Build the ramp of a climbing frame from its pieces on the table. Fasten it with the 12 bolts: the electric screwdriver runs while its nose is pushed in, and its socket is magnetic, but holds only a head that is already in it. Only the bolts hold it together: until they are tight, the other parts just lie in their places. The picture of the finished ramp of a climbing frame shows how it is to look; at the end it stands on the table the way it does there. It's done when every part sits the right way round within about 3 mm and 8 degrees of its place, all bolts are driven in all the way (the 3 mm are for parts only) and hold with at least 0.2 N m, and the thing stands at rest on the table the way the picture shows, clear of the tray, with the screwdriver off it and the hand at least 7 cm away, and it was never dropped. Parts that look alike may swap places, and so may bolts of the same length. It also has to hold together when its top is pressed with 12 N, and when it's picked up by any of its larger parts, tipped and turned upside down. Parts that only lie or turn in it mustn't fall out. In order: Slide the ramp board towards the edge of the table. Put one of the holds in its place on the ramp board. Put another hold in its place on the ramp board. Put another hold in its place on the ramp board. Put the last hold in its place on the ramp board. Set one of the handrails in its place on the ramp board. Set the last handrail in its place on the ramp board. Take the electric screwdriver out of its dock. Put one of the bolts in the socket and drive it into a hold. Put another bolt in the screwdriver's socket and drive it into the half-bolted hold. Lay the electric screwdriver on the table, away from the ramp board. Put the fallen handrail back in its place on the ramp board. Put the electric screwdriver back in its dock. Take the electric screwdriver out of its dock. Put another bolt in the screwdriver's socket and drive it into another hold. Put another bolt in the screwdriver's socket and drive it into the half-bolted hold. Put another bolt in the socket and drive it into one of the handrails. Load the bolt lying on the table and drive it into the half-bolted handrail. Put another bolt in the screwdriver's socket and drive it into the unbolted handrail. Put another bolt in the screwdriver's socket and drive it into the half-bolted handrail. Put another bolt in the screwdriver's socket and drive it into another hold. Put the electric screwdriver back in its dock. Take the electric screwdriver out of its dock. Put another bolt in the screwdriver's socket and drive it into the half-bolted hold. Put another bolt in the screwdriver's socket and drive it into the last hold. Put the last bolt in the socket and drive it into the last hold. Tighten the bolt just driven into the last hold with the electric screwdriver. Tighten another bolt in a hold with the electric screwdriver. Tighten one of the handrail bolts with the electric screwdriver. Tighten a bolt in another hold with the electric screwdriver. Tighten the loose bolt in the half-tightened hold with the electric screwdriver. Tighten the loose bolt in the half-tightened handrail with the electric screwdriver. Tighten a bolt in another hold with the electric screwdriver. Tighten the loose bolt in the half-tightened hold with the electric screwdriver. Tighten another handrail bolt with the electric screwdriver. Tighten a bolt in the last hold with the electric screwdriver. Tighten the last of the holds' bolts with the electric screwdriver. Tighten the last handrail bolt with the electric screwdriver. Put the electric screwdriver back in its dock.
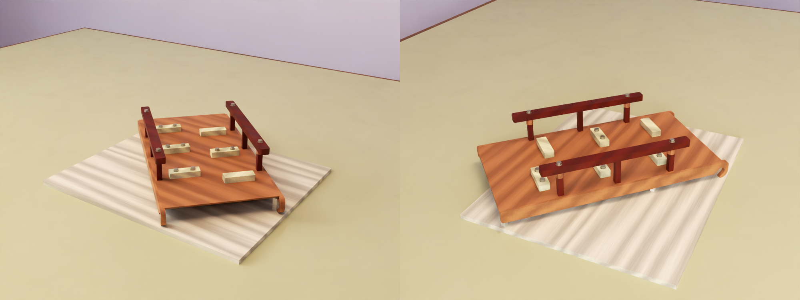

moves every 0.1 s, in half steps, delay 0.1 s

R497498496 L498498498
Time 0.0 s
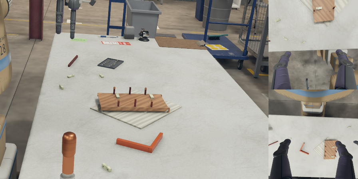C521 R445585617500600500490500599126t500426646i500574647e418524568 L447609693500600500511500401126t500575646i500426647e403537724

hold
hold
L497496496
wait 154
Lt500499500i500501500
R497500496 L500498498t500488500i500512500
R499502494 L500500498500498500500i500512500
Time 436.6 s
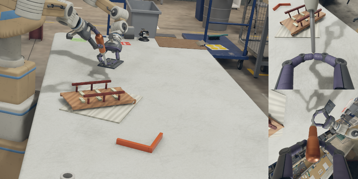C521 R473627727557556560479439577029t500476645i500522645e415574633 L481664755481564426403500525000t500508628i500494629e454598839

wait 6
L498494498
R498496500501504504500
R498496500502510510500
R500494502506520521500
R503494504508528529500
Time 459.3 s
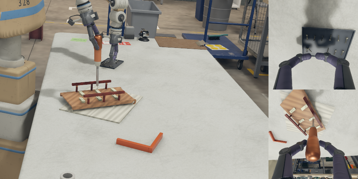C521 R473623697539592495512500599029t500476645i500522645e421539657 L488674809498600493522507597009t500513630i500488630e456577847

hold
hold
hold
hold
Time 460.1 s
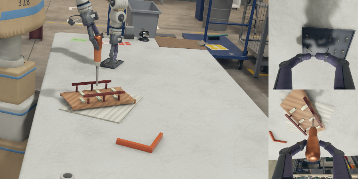C521 R473623697539592495512500599029t500476645i500522645e421539657 L488674809498600493522507597009t500513630i500488630e456577847

hold
hold
hold
hold
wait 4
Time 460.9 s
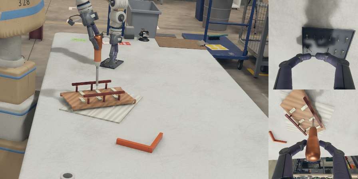C521 R473623697539592495512500599029t500476645i500522645e421539657 L488674809498600493522507597009t500513630i500488630e456577847

hold
hold
hold
hold
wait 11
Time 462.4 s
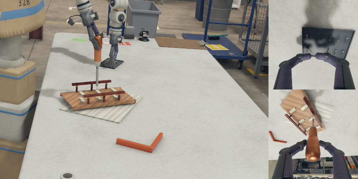C521 R473623697539592495512500599029t500476645i500522645e421539657 L488674809498600493522507597009t500513630i500488630e456577847

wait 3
R498496500
hold
R498498498
hold
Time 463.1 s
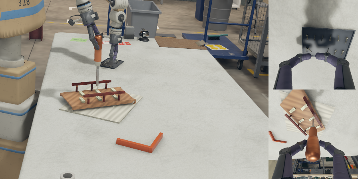C521 R473623697539592495512500599029t500476645i500522645e421539658 L488674809498600493522507597009t500513630i500488630e456577847

R496500499
Ri500467483
R498498498
R498498498
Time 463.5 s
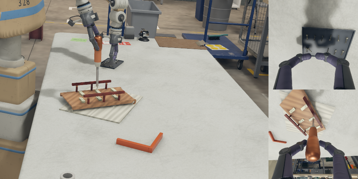C521 R473623697539592495512500599029t500476645i500522645e421540658 L488674809498600493522507597009t500513630i500488630e456577847

hold
R496500499
hold
R498500498
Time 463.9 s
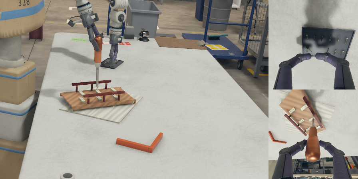C521 R473624697539592495512500599029t500476645i500521645e421540658 L488674809498600493522507597009t500513630i500488630e456577847

hold
R498498498
hold
hold
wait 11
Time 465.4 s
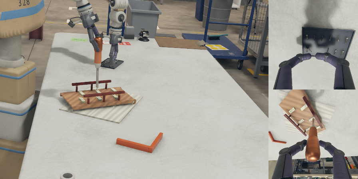C521 R474625697539592495512500599029t500476645i500521645e421540658 L488674809498600493522507597009t500513630i500488630e456577847

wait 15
Ri500467484
hold
hold
hold
hold
hold
hold
hold
hold
hold
R497500496
R497504496e502500502
R497504496
R498502498
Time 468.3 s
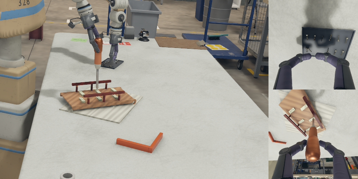C521 R474626697539592495512500599029t500476645i500522645e422540657 L488674809498600493522507597009t500513630i500488630e456577847

R496504499
R496502499
R496502499
hold
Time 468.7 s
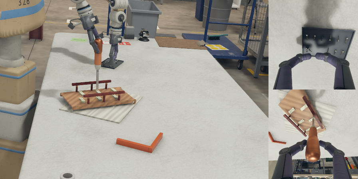C521 R474626697540592495512500599029t500476645i500522645e422541658 L488674809498600493522507597009t500513630i500488630e456577847

hold
hold
R496502499
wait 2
R496500499
R498496498
R498494498
R498498498
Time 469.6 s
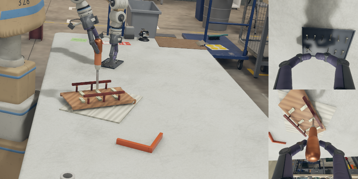C521 R474626697540592495512500599029t500476645i500522645e422541658 L488674809498600493522507597009t500513630i500488630e456577847

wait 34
R496496499
R496494499
R498492498
R498492498
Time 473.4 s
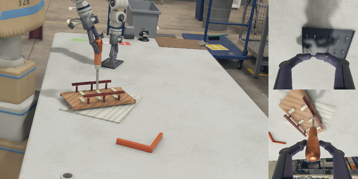C521 R474626697539592495512500599029t500476645i500522645e422541658 L488674809498600493522507597009t500513630i500488630e456577847

R496494499
hold
hold
R498498498
R498500498
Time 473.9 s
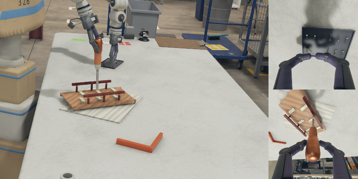C521 R474626697539592495512500599029t500476645i500522645e422540658 L488674809498600493522507597009t500513630i500488630e456577847

R496500499
R496498499
hold
hold
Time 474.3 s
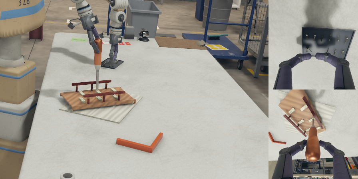C521 R474626697539592495512500599029t500476645i500522645e422541658 L488674809498600493522507597009t500513630i500488630e456577847

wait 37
R498496498
R496494499
hold
hold
hold
hold
hold
R498498500
R498500500
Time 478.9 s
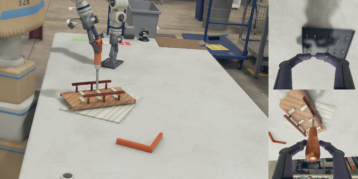C521 R473626697539592495512500599029t500476645i500522645e422541658 L488674809498600493522507597009t500513630i500488630e456577847

hold
hold
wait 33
R498494498
R498492498
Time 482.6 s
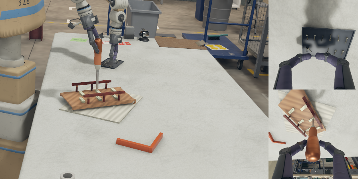C521 R474626697539592495512500599029t500476645i500522645e422541658 L488674809498600493522507597009t500513630i500488630e456577847

R496492499
hold
R495496497
R498498498
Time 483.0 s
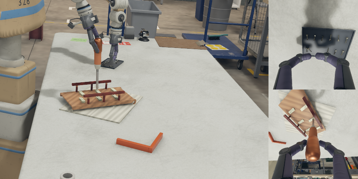C521 R473626697539592495512500599029t500476645i500522645e422540658 L488674809498600493522507597009t500513630i500488630e456577847

hold
R496500501
R496500499
hold
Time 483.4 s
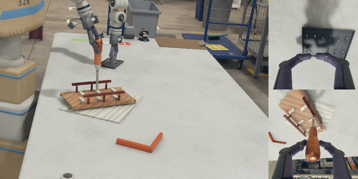C521 R474626697539592495512500599029t500476645i500522645e422541658 L488674809498600493522507597009t500513630i500488630e456577847

hold
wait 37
R498494498
R498492498
R500492498
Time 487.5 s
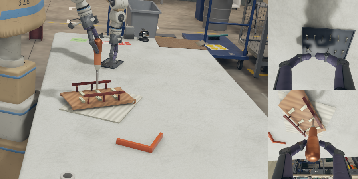C521 R473626697539592495512500599029t500476645i500522645e422541658 L488674809498600493522507597009t500513630i500488630e456577847

R500494498
hold
R496498499
R496500499
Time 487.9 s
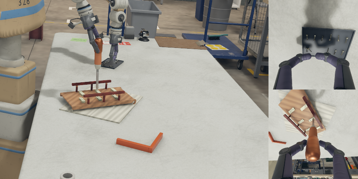C521 R474626697539592495512500599029t500476645i500522645e422541658 L488674809498600493522507597009t500513630i500488630e456577847

hold
R498498498
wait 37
R498494498
R498492500
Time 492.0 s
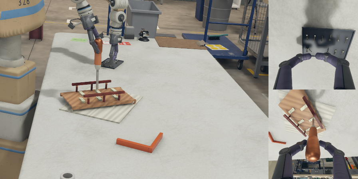C521 R474626697539592495512500599029t500476645i500522645e422541658 L488674809498600493522507597009t500513630i500488630e456577847

hold
hold
hold
R495498497
hold
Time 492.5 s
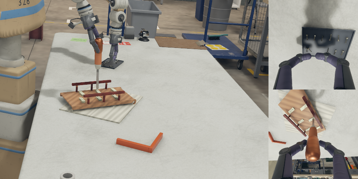C521 R474626697539592495512500599029t500476645i500522645e422541658 L488674809498600493522507597009t500513630i500488630e456577847

R498500498
R498500498
hold
R496500499
